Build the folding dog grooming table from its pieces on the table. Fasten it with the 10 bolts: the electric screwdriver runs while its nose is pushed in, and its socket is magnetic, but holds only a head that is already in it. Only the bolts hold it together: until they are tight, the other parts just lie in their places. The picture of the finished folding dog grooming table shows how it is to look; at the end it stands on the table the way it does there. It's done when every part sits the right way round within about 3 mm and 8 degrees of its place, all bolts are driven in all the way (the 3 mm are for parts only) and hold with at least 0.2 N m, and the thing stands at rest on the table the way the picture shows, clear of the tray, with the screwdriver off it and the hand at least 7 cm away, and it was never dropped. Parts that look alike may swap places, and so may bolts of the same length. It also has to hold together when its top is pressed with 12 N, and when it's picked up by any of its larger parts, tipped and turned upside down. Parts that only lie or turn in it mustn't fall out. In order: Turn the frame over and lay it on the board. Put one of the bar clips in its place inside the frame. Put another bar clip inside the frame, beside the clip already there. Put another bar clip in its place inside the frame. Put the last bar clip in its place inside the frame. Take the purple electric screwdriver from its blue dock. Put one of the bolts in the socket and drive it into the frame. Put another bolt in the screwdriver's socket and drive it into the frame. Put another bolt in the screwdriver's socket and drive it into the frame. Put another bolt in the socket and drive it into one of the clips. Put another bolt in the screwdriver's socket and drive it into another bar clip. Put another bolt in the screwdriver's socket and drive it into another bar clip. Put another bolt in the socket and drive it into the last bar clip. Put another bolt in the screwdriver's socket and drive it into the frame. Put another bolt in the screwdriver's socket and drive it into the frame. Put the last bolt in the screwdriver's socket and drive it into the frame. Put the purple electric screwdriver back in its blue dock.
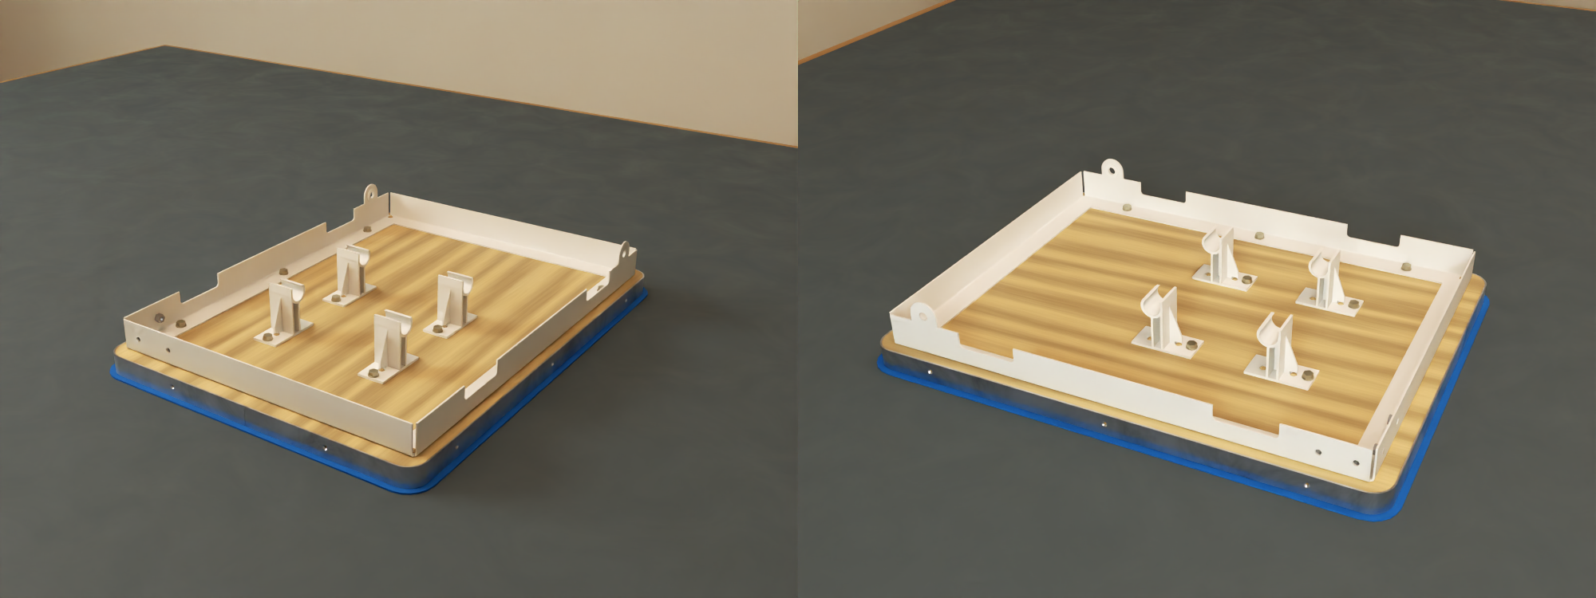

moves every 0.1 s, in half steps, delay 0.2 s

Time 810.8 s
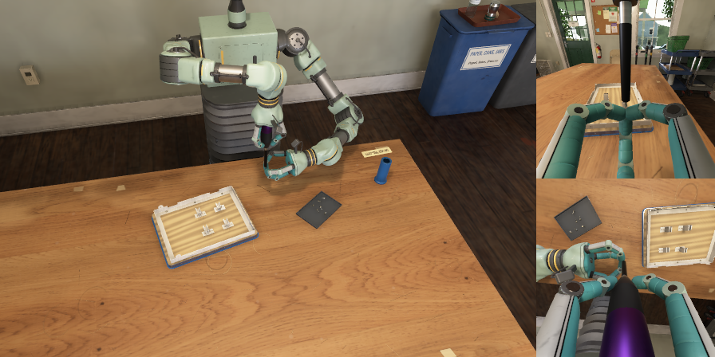C546 R499717496497600500402497517024t500478644i517509644m483509644e433662515 L499751496406507466467450580000t500508632i506496632m494497631e583757579

Rt502525485
Rt502525485
Rt502525485
Rt502525485
Rt502525485
Rt502525485
Rt502525485i469478472
Rt502525485
Rt502525485i469479473
Rt502525485
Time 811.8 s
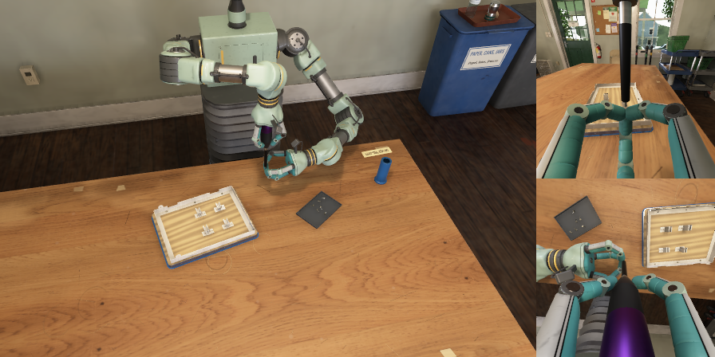C546 R499717496497600500402497517024t500478644i517509644m483509644e433662515 L499751496406507466467450580000t500508632i506496632m494497631e583757579

Rt502525485
Rt502525485
Rt502525485i469478472
Rt502525485
Rt502525485i469479473
Rt502525485
Rt502525485
Rt502525485i469478472
Rt502525485
Rt502525485i469479473
Rt502525485
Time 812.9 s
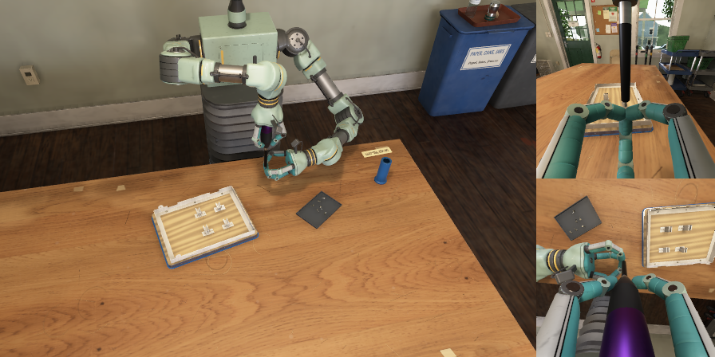C546 R499717496497600500402497517024t500478644i517509644m483509644e433662515 L499751496406507466467450580000t500508632i506496632m494497631e583757579

Rt502525485
Rt502525485i469478472
Rt502525485
Rt502525485i469479473
Rt502525485
Rt502525485
Rt502525485i469478472
Rt502525485
Rt502525485i469479473
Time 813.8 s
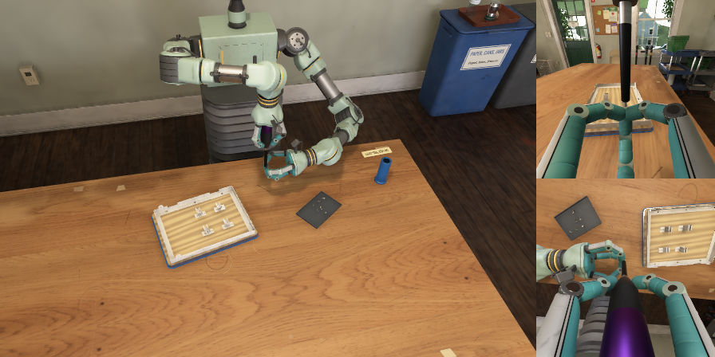C546 R499717496497600500402497517024t500478644i517509644m483509644e433662515 L499751496406507466467450580000t500508632i506496632m494497631e583757579

Rt502525485
Rt502525485
Rt502525485i469478472
Rt502525485
Rt502525485i469479473
Rt502525485
Rt502525485
Rt502525485i469478472
Rt502525485
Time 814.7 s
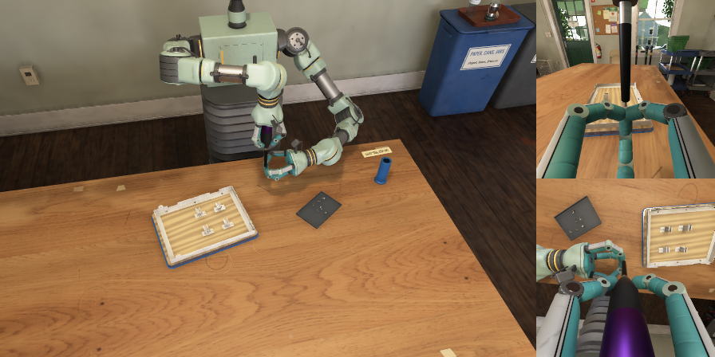C546 R499717496497600500402497517024t500478644i517509644m483509644e433662515 L499751496406507466467450580000t500508632i506496632m494497631e583757579

Rt502525485i469479473
Rt502525485
Rt502525485
Rt502525485i469478472
Rt502525485
Rt502525485
Rt502525485i469479473
Rt502525485
Rt502525485
Rt502525485i469478472
Rt502525485
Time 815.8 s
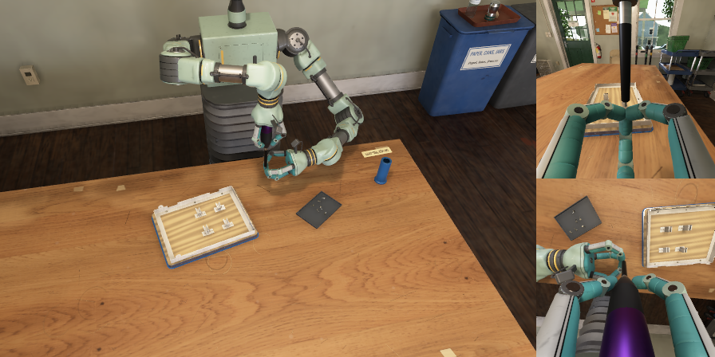C546 R499717496497600500402497517024t500478644i517509644m483509644e433662515 L499751496406507466467450580000t500508632i506496632m494497631e583757579

Rt502525485i469479473
R499494503t502525485 L499498503t500497498i496503497m504502497
R499490503t502525485 L504498505t500495497i494504495m506503496
R495486498t502525485i469478472 L515500509m505503496
R484488488500498500500t502525485 L535500515502500499500t500498499i497502498m503501498
R466498473500496500500t502525485 L552502519513498499500t500504500i503498500m497498500
R447520453500492500500t502525485i469479473 L565506518539496494500t500506501i506497501m494497501
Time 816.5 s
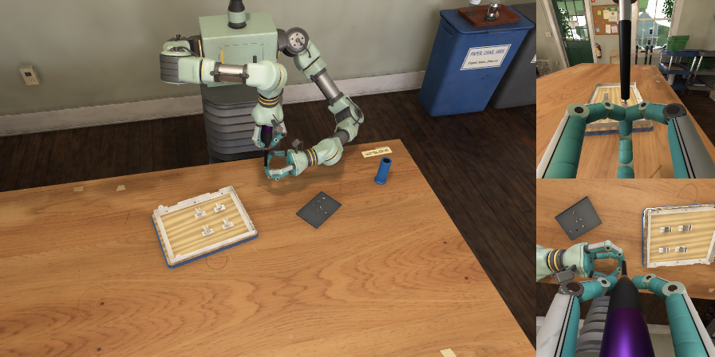C546 R500716496497600500402497517024t500478644i517509644m483509644e433662516 L500751496406507466467450580000t500507632i506497632m494497631e584757580

R431540438499488498500t502525485 L567510514564492487500t500505501i505497501m495497501
R425554428499486498500t502525485 L560510508582488484500
R421558425499486498500t502525485i469478472 L552512503589482483500
R423558425500488500500t502525485 L546512500590476480500t500501500
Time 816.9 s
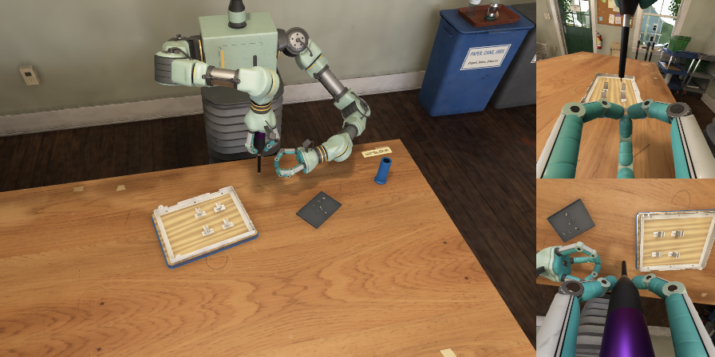C546 R493719489497600499401497513024t500478644i517509644m483509644e428663514 L510753499407516467464437569008t500512633i511494632m490494632e591751583

R423560425500488500500t502525485i469479473 L546512500589470478500
R427560429500488500500t502525485 L544512500588464477500
R436562439497490499500t502525485 L545514502586460477500
R455562457497492499500t502525485 L541512499581454475500
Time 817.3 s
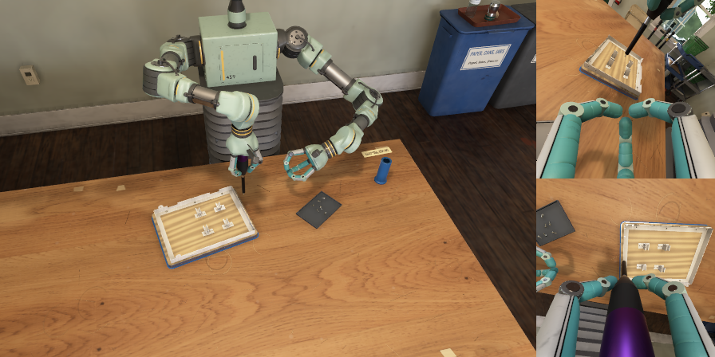C546 R480730475498600500400498505024t500478644i517509644m483509644e420671511 L519756499414542471451416524011t500514633i512493633m488493632e599737580

R471560473t502525485i469478472 L541512499578450474500
R486554489t502525485 L541512499575446471500
R495542498500498500500t502525485 L541512499572442470500
R499526503t502525485i469479473 L541512499567438468500
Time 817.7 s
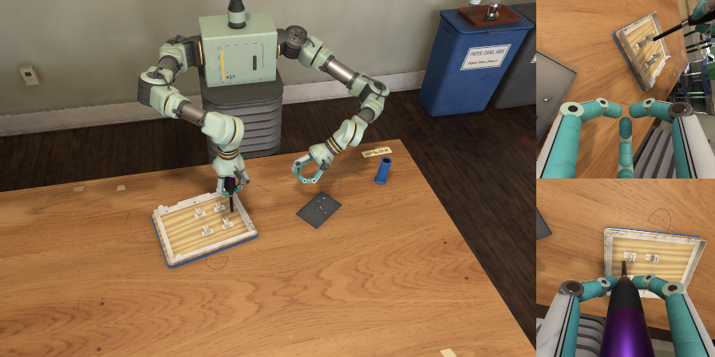C546 R471742466498600499400498500024t500478644i517509644m483509644e416678509 L527760499428566478441426468011t500514633i512493633m488493632e601725575

R500514504t502525485 L539512498562434466500
Rt502525485 L539514498559432465500
Rt502525485i469478472 L539514498554430463500
R498496505t502525485 L539514498548428461500
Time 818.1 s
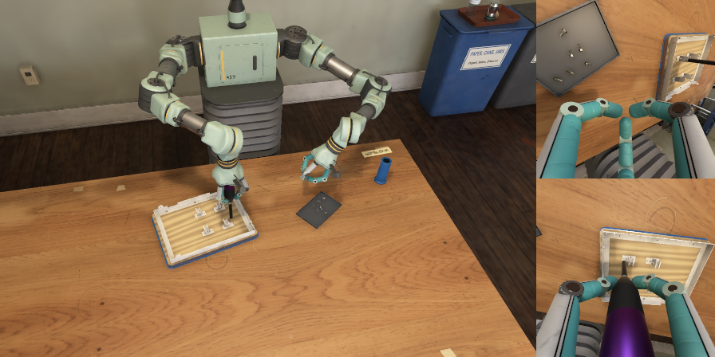C546 R471748465498600499400498499024t500478644i517509644m483509644e416682508 L535763499448584488451459423011t500514633i512493633m488493632e600717569

Rt502525485 L539516498542426457500
Rt502525485i469479473 L539520498539422454500
Rt502525485 L539528498533424455500
Rt502525485 L535542500525430458500
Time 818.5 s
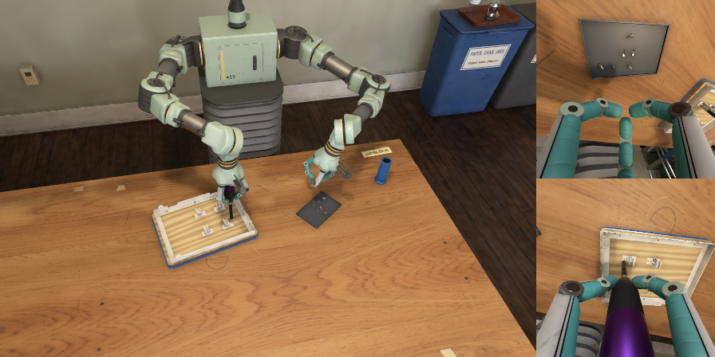C546 R471749465498600499400498499024t500478644i517509644m483509644e415682508 L543767499471596498485494401011t500514633i512493633m488493632e596710562

Rt502525485i469478472 L530556500520444465500
R499496503t502525485 L516560502512466477500
Rt502525485 L506552504
Rt502525485i469479473 L499536503
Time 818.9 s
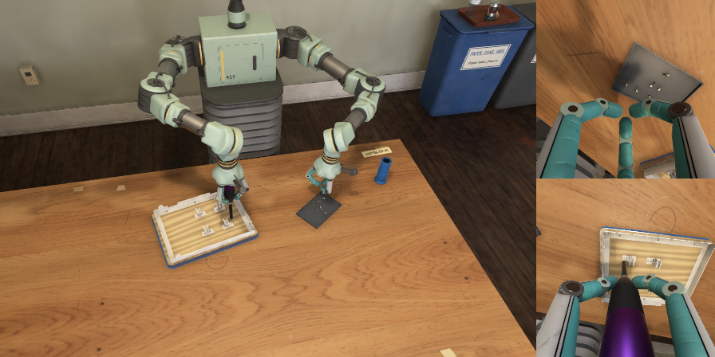C546 R471749465498600499400498499024t500478644i517509644m483509644e415682508 L550774499494599509528510405011t500514633i512493633m488493632e590709555

Rt502525485 L499520503
Rt502525485 L498508501
Rt502525485i469478472 L499504503
Rt502525485
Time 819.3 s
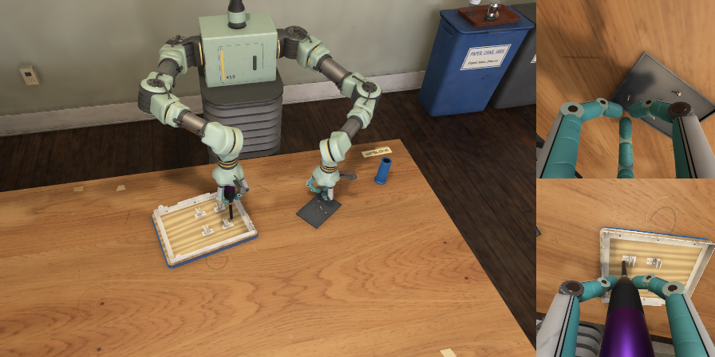C546 R471749465498600499400498499024t500478644i517509644m483509644e415683508 L551782499498599511535511407011t500514633i512493633m488493632e587712553

Rt502525485 L499500503
Rt502525485i469479473
Rt502525485
Rt502525485
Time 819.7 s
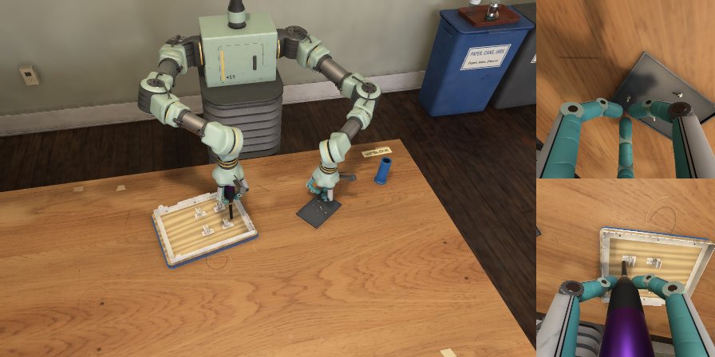C546 R471749465498600499400498499024t500478644i517509644m483509644e415683508 L551783499498599511535511407011t500514633i512493633m488493632e587713553

Rt502525485i469478472
Rt502525485
Rt502525485m522488486
Rt502525485i469479473
Rt502525485
Rt502525485
Rt502525485
Rt502525485
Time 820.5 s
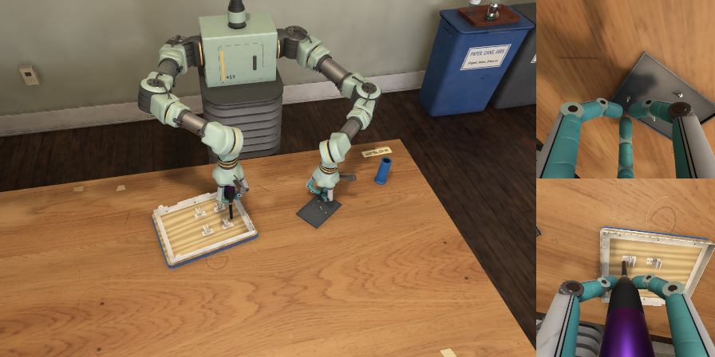C546 R471749465498600499400498499024t500478644i517509644m483509644e415683508 L551783499498599511535511407011t500514633i512493633m488493632e587713553

Rt502525485
Rt502525485
Rt502525485
Rt502525485
Rt502525485
Rt502525485
Rt502525485
Rt502525485
Rt502525485
Rt502525485
Rt502525485
Rt502525485
Rt502525485
Rt502525485
Rt502525485
Rt502525485
Rt502525485
Rt502525485
Rt502525485
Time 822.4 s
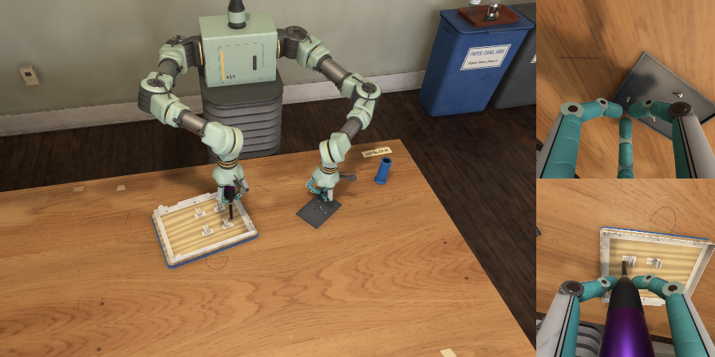C546 R471749465498600499400498499024t500478644i517509644m483509644e415683508 L551783499498599511535511407011t500514633i512493633m488493632e587713553

Rt502525485
Rt502525485
Rt502525485
Rt502525485
Rt502525485
Rt502525485
Rt502525485
Rt502525485
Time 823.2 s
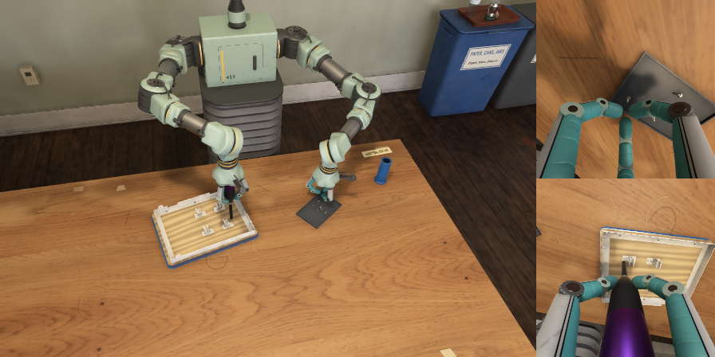C546 R471749465498600499400498499024t500478644i517509644m483509644e415683508 L551783499498599511535511407011t500514633i512493633m488493632e587713553

Rt502525485
Rt502525485
Rt502525485
Rt502525485
Rt502525485
Rt502525485
Rt502525485
Rt502525485
Rt502525485
Rt502525485
Rt502525485
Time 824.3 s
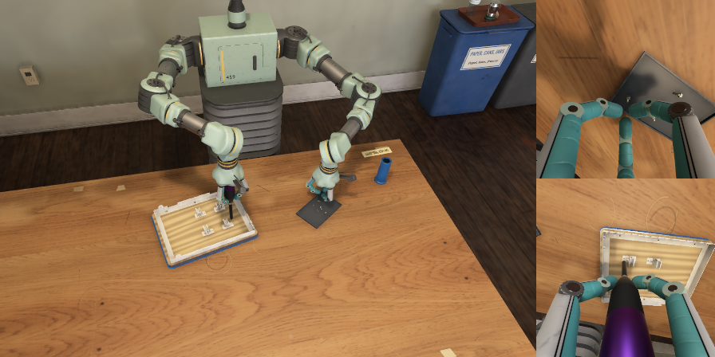C546 R471749465498600499400498499024t500478644i517509644m483509644e415683508 L551783499498599511535511407011t500514633i512493633m488493632e587713553

Rt502525485
Rt502525485
Rt502525485
Rt502525485
Rt502525485
Rt502525485
Rt502525485
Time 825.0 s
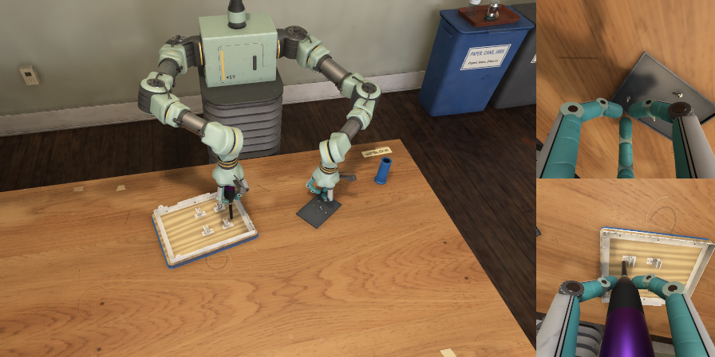C546 R471749465498600499400498499024t500478644i517509644m483509644e415683508 L551783499498599511535511407011t500514633i512493633m488493632e587713553

Rt502525485
Rt502525485
Rt502525485
Rt502525485
Rt502525485
Rt502525485
Rt502525485
Rt502525485
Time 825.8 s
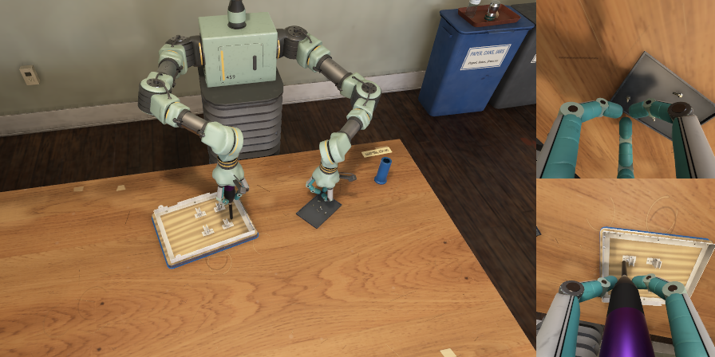C546 R471749465498600499400498499024t500478644i517509644m483509644e415683508 L551783499498599511535511407011t500514633i512493633m488493632e587713553

Rt502525485
Rt502525485
Rt502525485
Rt502525485
Rt502525485
Rt502525485
Rt502525485
Rt502525485
Rt502525485
Rt502525485
Rt502525485
Rt502525485
Rt502525485
Rt502525485
Rt502525485
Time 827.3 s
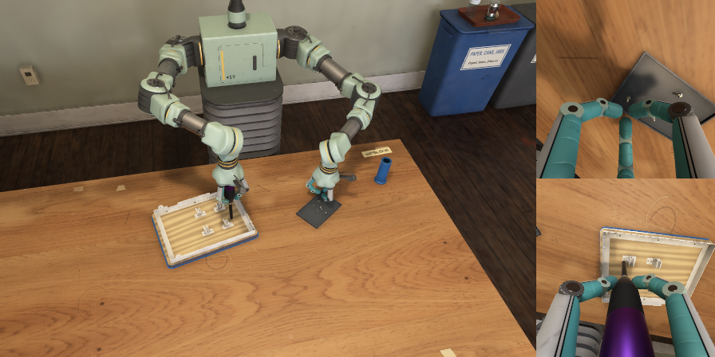C546 R471749465498600499400498499024t500478644i517509644m483509644e415683508 L551783499498599511535511407011t500514633i512493633m488493632e587713553

Rt502525485
Rt502525485
Rt502525485
Rt502525485
Rt502525485
Rt502525485
Rt502525485
Rt502525485
Rt502525485
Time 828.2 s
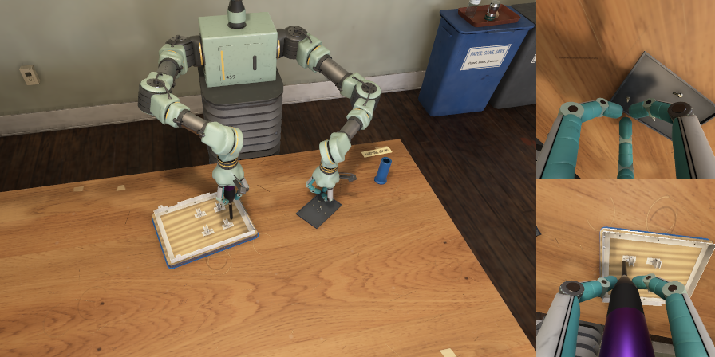C546 R471749465498600499400498499024t500478644i517509644m483509644e415683508 L551783499498599511535511407011t500514633i512493633m488493632e587713553

Rt502525485
Rt502525485
Rt502525485
Rt502525485
R497500503t502525485
R497504503t502525485
R499508503t502525485
R499510503t502525485
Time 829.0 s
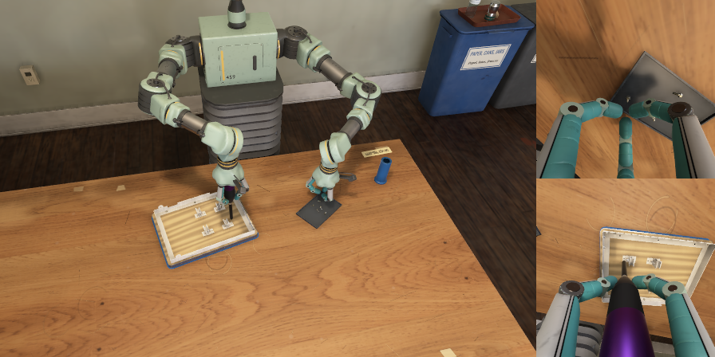C546 R471749465498600499400498499024t500478644i517509644m483509644e415683508 L551783499498599511535511407011t500514633i512493633m488493632e587713553

R499514503t502525485i469478472
R499516503t502525485
R499518503t502525485i469478473
R499516503t502525485
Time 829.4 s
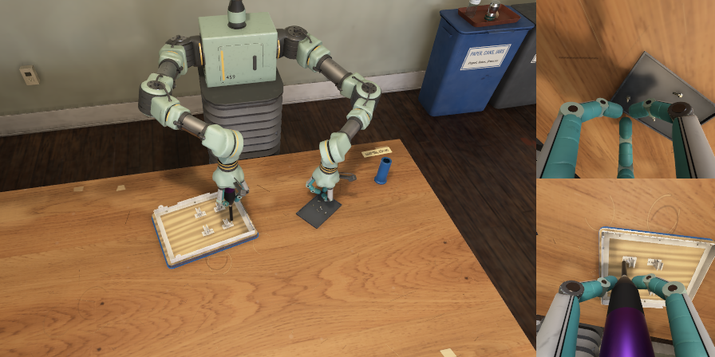C546 R471752465498600499400498499024t500478644i517509644m483509644e415684508 L551783499498599511535511407011t500514633i512493633m488493632e587713553

Rt502525485
Rt502525485
Rt502525485
Rt502525485
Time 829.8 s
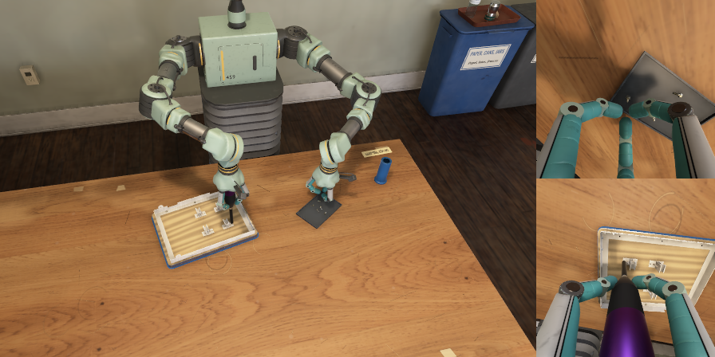C546 R471755465498600499400498499024t500478644i517509644m483509644e415686508 L551783499498599511535511407011t500514633i512493633m488493632e587713553

Rt502525485
Rt502525485
Rt502525485
Rt502525485
Rt502525485
Rt502525485
Rt502525485
Rt502525485
Rt502525485
R499496503t502525485
R499500503t502525485
R499504503t502525485
R497506503t502525485
R497504503t502525485
R497506503t502525485
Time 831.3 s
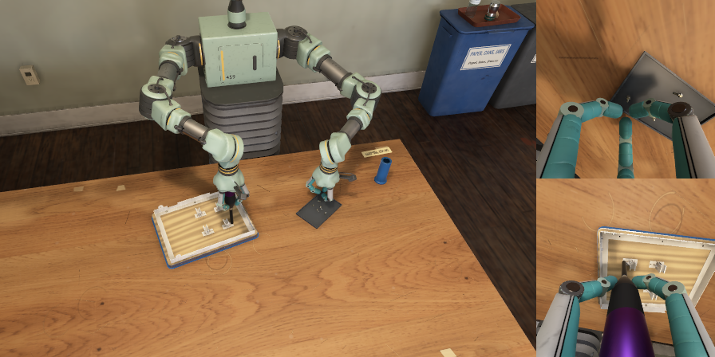C546 R471756465498600499400498499024t500478644i517509644m483509644e415687508 L551783499498599511535511407011t500514633i512493633m488493632e587713553

Rt502525485
Rt502525485
R498506501t502525485
Rt502525485i469478472m522487485
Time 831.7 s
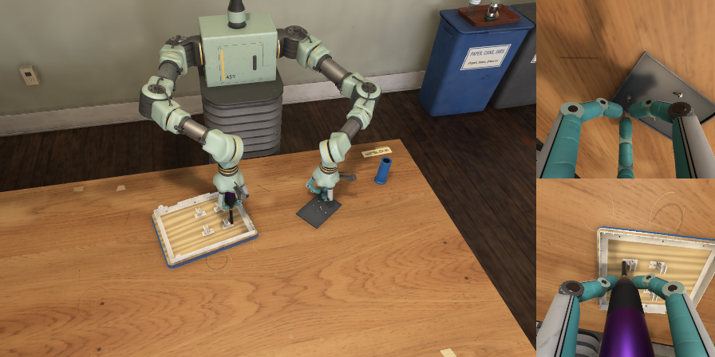C546 R471757465498600499400498499024t500479644i517509644m483509644e415687508 L551783499498599511535511407011t500514633i512493633m488493632e587713553

Rt502525485
R497506503t502525485
Rt502525485
R497508503t502525485
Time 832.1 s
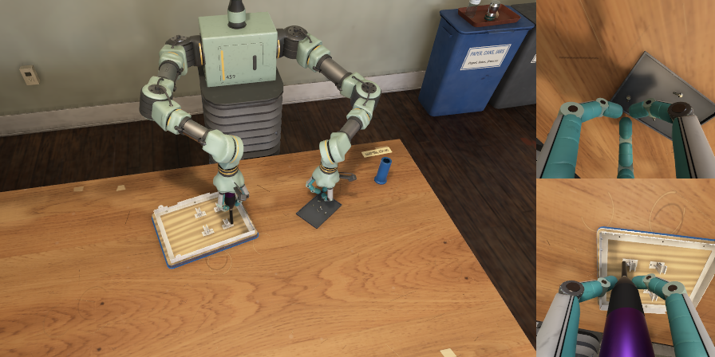C546 R471757465498600499400498499024t500479644i517509644m483509644e415688508 L551783499498599511535511407011t500514633i512493633m488493632e587713553

Rt502525485
Rt502525485
Rt502525485
Rt502525485
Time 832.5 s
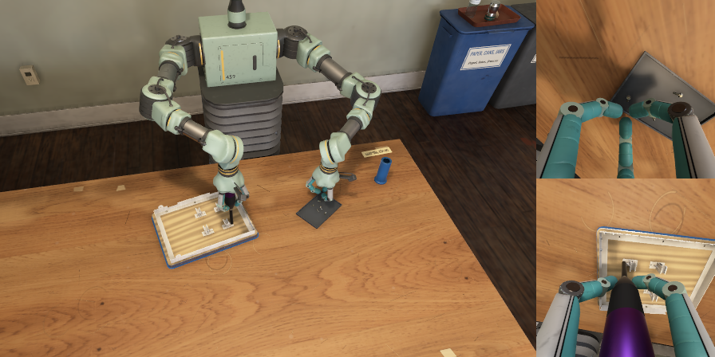C546 R471757465498600499400498499024t500479644i517509644m483509644e415688508 L551783499498599511535511407011t500514633i512493633m488493632e587713553

Rt502525485
R497508503t502525485
Rt502525485
Rt502525485
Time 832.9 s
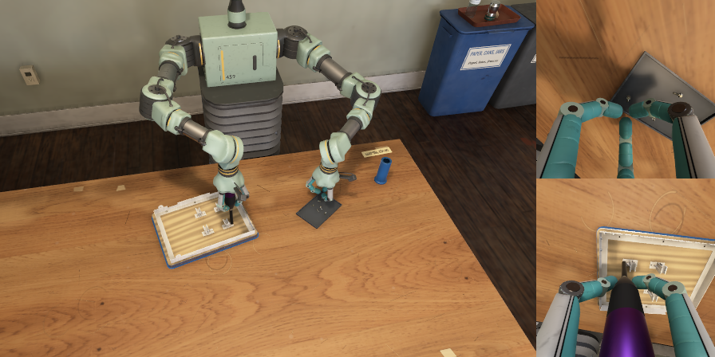C546 R471757465498600499400498499024t500479644i517509644m483509644e415688508 L551783499498599511535511407011t500514633i512493633m488493632e587713553

Rt502525485
Rt502525485
Rt502525485
Rt502525485
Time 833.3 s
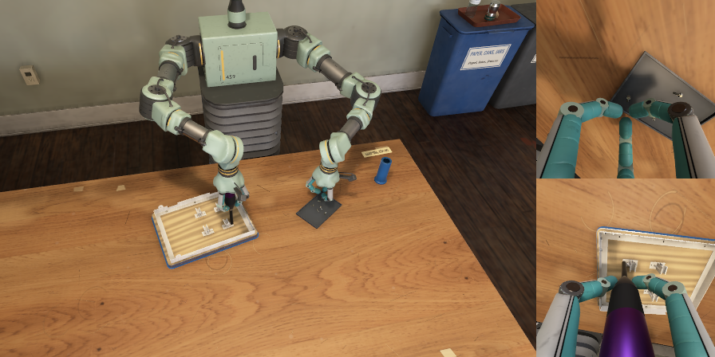C546 R471757465498600499400498499024t500479644i517509644m483509644e415688508 L551783499498599511535511407011t500514633i512493633m488493632e587713553

R496508502t502525485
Rt502525485
Rt502525485
R499506503t502525485
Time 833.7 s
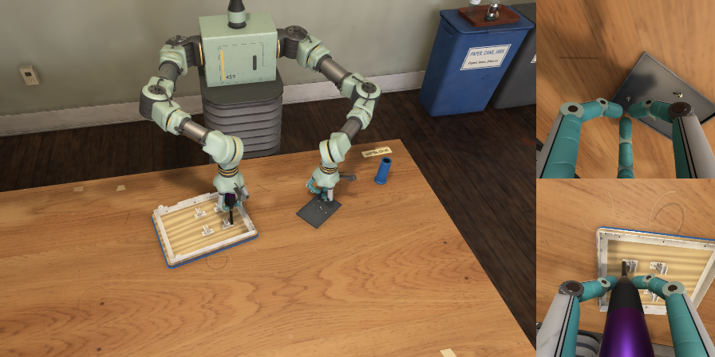C546 R471758465498600499400498499024t500479644i517509644m483509644e415688508 L551783499498599511535511407011t500514633i512493633m488493632e587713553

Rt502525485
Rt502525485
R497508503t502525485i469479473
Rt502525485
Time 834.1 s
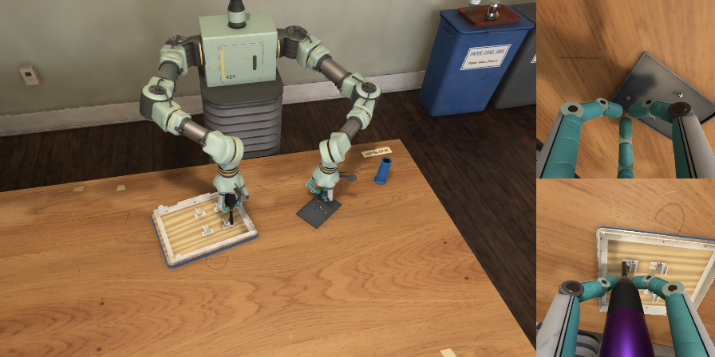C546 R471758465498600499400498499024t500479644i517509644m483509644e415688508 L551783499498599511535511407011t500514633i512493633m488493632e587713553

Rt502525485i469478472
Rt502525485
Rt502525485
R496506502t502525485i469480474
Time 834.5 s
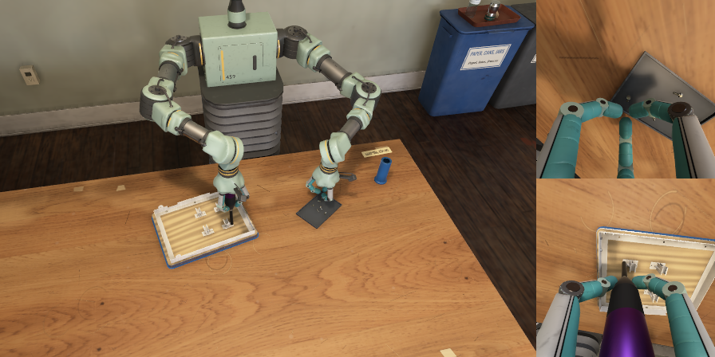C546 R471758465498600499400498499024t500479644i517508644m483509644e415688508 L551783499498599511535511407011t500514633i512493633m488493632e587713553

Rt502525485
Rt502525485i468479472
Rt502525485
Rt502525485
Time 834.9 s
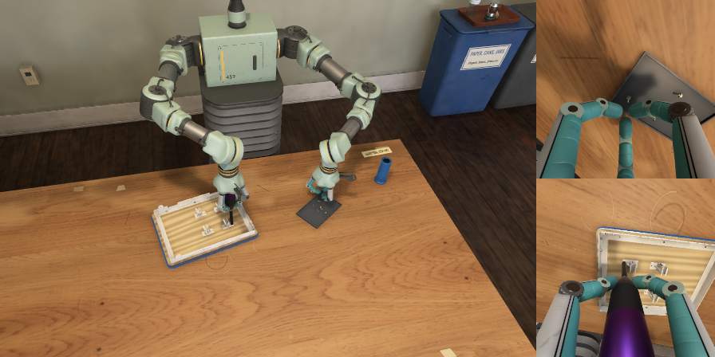C546 R471758465498600499400498499024t500479644i517509644m483509644e415688508 L551783499498599511535511407011t500514633i512493633m488493632e587713553

Rt502525485i469479473e513486501
Rt502525485
Rt502525485
Rt502525485i468478472
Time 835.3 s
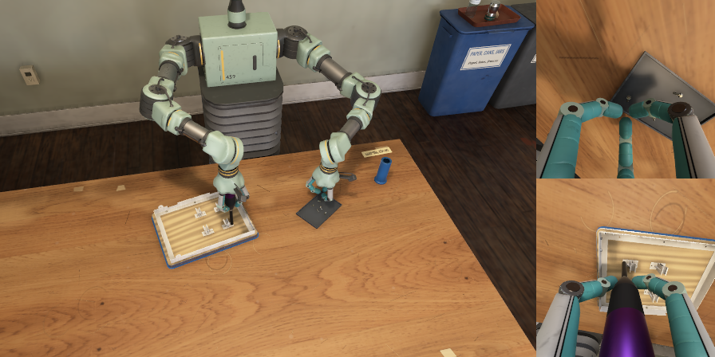C546 R471758465498600499400498499024t500479644i517509644m483509644e416688508 L551783499498599511535511407011t500514633i512493633m488493632e587713553

Rt502525485
Rt502525485
Rt502525485i469479473
Rt502525485
Rt502525485
Rt502525485
Rt502525485
Rt502525485
Rt502525485
Rt502525485
Rt502525485
Rt502525485
Rt502525485
